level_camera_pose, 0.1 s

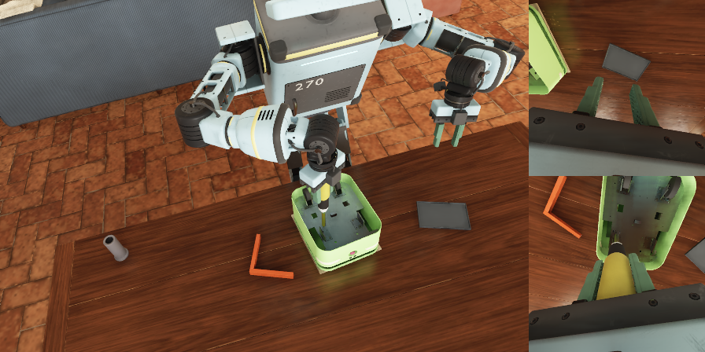R 43 820 606, 0 100 1, 73 0 68, 36. L 404 861 782, -9 96 -25, 100 9 -1, 40. Base. Camera 1862, -10 77 63, 99 13 0
R511705401500600501573500568036 L601715446491596475600509499040 B500500500

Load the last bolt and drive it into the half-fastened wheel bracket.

R511705402500600500573500568026 L604713450496597474599501490040
